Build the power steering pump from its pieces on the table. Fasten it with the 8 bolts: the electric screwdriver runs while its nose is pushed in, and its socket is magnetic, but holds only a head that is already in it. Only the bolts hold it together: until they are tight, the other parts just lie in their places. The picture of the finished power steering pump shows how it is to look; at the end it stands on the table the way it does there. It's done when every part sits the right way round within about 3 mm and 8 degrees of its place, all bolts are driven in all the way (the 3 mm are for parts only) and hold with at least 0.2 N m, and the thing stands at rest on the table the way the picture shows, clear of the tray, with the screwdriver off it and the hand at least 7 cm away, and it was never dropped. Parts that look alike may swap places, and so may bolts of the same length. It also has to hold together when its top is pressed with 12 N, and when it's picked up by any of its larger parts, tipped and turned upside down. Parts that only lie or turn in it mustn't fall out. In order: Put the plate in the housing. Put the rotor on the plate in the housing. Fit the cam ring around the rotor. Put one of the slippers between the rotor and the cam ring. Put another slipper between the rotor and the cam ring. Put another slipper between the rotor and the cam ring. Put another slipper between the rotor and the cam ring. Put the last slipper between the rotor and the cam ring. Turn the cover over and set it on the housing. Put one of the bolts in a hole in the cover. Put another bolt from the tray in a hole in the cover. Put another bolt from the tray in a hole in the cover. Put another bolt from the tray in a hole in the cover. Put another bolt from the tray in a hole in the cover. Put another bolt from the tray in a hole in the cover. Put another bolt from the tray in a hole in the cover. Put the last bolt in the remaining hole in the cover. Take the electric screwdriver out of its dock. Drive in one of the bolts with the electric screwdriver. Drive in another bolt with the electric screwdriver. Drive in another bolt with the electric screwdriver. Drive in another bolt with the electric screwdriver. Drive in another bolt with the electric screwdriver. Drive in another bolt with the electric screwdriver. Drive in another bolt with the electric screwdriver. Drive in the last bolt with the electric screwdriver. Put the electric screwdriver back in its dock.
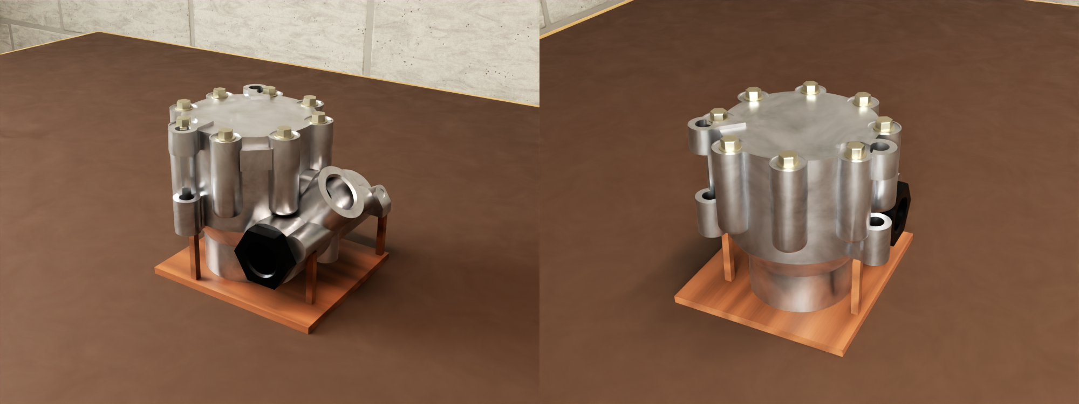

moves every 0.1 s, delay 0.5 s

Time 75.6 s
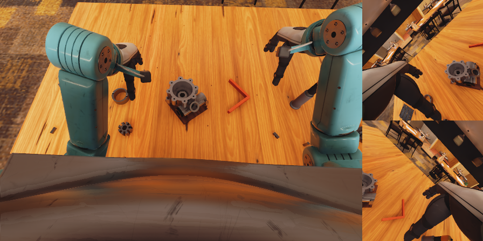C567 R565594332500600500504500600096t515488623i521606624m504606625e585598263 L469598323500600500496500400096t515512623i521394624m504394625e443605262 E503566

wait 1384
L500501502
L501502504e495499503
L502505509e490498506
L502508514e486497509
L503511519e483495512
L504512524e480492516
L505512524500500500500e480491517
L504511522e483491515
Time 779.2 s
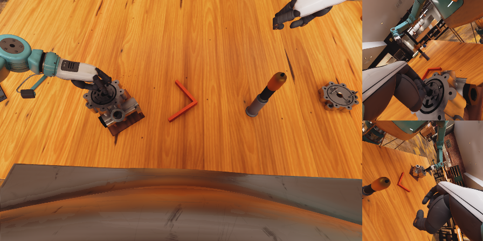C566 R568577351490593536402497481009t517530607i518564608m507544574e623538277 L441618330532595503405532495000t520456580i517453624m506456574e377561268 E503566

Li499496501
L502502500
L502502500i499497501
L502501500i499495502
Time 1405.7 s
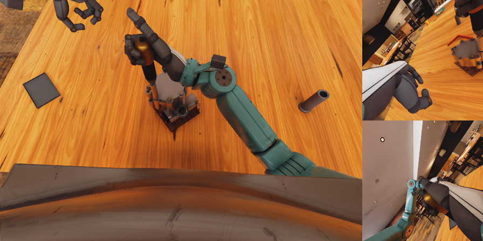C566 R474566315416472454455488589000t568594579i522540584m505533574e569605262 L440585361500600501422500437008t518470607i518436608m507457574e395566288 E503566

hold
R500504500
R500505500
hold
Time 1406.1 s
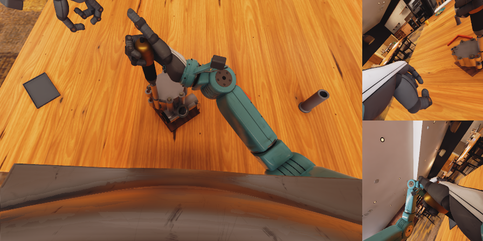C566 R475566315416472454455488589000t568594579i522540584m505533574e569605262 L440585361500600501422500437008t518470607i518436608m507457574e395566288 E503566

hold
R500505501
Ri500500492m500502492
hold
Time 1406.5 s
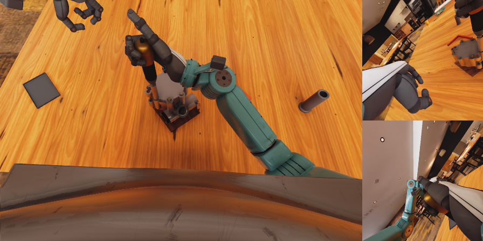C566 R474566315416472454455488589000t568594579i522540584m505533574e568605262 L440585361500600501422500437008t518470607i518436608m507457574e395566288 E503566

hold
hold
hold
hold
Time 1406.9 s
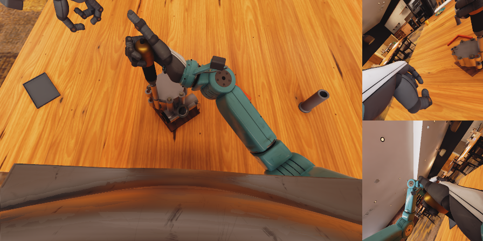C566 R474567315416472453455488588000t568594579i522540584m505533574e568605262 L440585361500600501422500437008t518470607i518436608m507457574e395566288 E503566

hold
hold
hold
hold
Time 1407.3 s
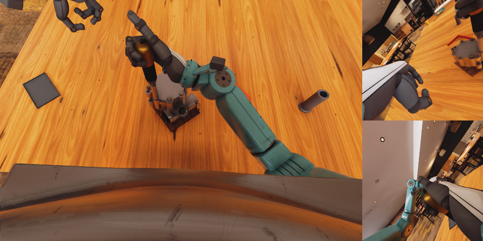C566 R474567315416472454455488589000t568594579i521540584m505532573e568605262 L440585361500600501422500437008t518470607i518436608m507457574e395566288 E503566

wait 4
R500502500
R500498500
R501492501
R502486501
R506481504e509495511
R513485508
R521492513
R526496516
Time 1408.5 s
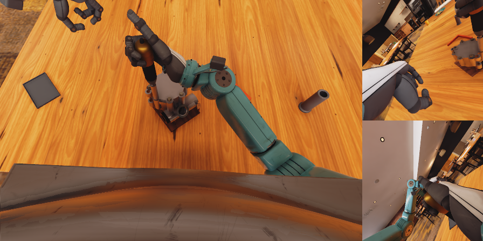C566 R474566315416472454455488589000t568594579i521540584m505532573e569605262 L440585361500600501422500437008t518470607i518436608m507457574e395566288 E503566

R529498518
R529499518
R527501516
R523501513
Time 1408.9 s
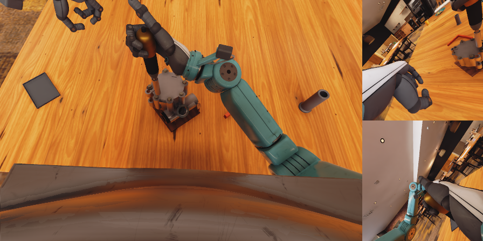C566 R477561317416472454455489589000t568594579i521540583m505532573e572604266 L440585361500600501422500437008t518470607i518436608m507457574e395566288 E503566

R517503510
R509504505
R503504501
hold
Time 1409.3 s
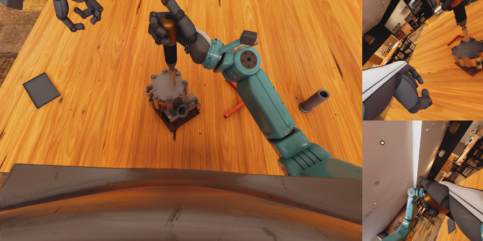C566 R489560324416472454455489589000t568594579i521540583m505532573e577602267 L440585361500600501422500437008t518470607i518436608m507457574e394566288 E503566

hold
R500499500
hold
hold
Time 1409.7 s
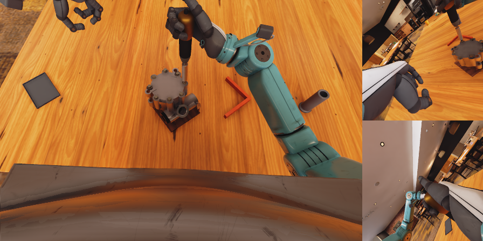C566 R496561328416471454455489589000t568594579i521540583m505532573e579601268 L440585361500600501422500437008t518470607i518436608m507457574e394566288 E503566

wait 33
R500500500
R499501500
R499503500
R499504500
R500505500
R500505500
R500506500
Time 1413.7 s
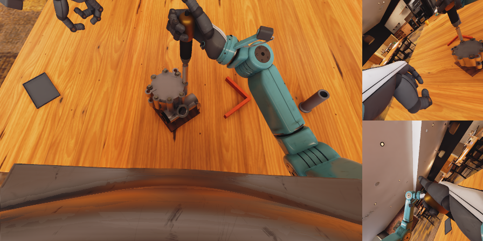C566 R496562328416471454455489589000t568594579i521540583m505532573e579601268 L440585361500600501422500437008t518470607i518436608m507457574e395566288 E503566

R500507500500500500500
R500507501
R500507501
R501507501
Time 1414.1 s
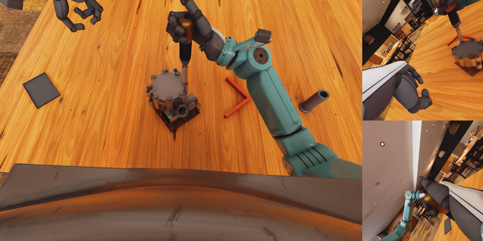C566 R496563328416472454455488589000t568594579i521540583m505532573e578602267 L440585361500600501422500437008t518470607i518436608m507457574e395566288 E503566

R501508501
hold
hold
R501504501
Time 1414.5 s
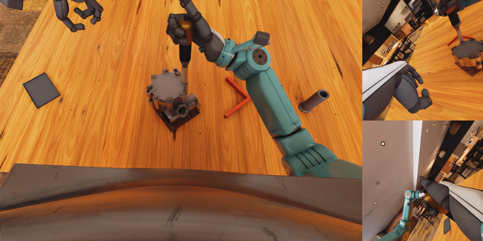C566 R496564328416472454455488589000t568594579i521540584m505532573e578602267 L440585361500600501422500437008t518470607i518436608m507457574e395566288 E503566

hold
R500505501
R500505501
hold
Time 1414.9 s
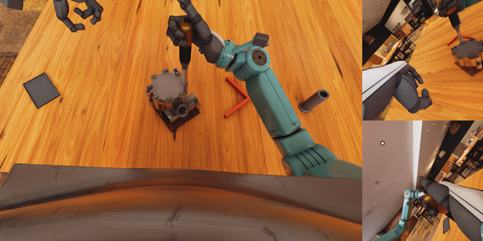C566 R496565328416472454455488589000t568594579i521540583m505532573e578602267 L440585361500600501422500437008t518470607i518436608m507457574e395566288 E503566

R501505501
hold
R500505501e504500499
hold
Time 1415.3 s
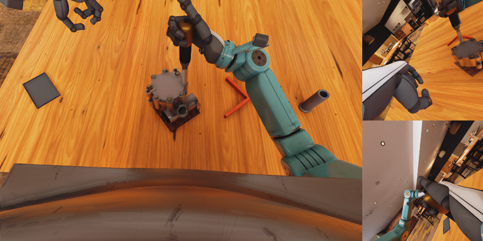C566 R496566328416472454455488589000t568594579i521540583m505532573e578602267 L440585361500600501422500437008t518470607i518436608m507457574e395566288 E503566

hold
hold
R500505501
Re502500498
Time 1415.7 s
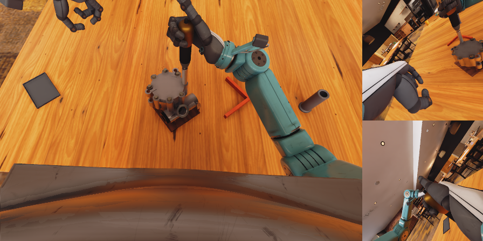C566 R496566328416472454455488589000t568594579i521540583m505532573e578602267 L440585361500600501422500437008t518470607i518436608m507457574e395566288 E503566

R501505500
R501505500e504499499
hold
R500505501
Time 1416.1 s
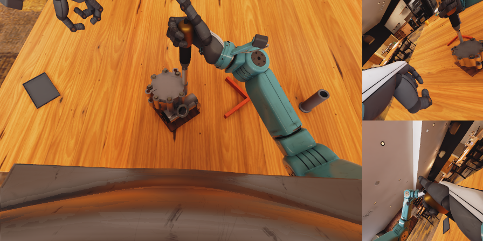C566 R496566328416472454455488589000t568594579i521540583m505532573e579602267 L440585361500600501422500437008t518470607i518436608m507457574e395566288 E503566

R500506501
hold
hold
R500505501499501500500i500500492m500503492
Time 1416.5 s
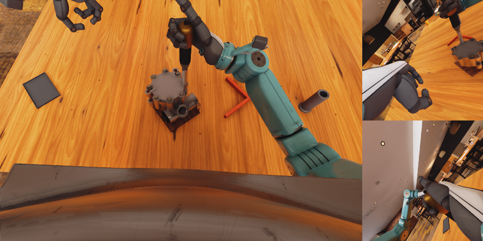C566 R496567328416472454455487589000t568594579i521540583m505532573e580601267 L440585361500600501422500437008t518470607i518436608m507457574e395566288 E503566

hold
hold
hold
hold
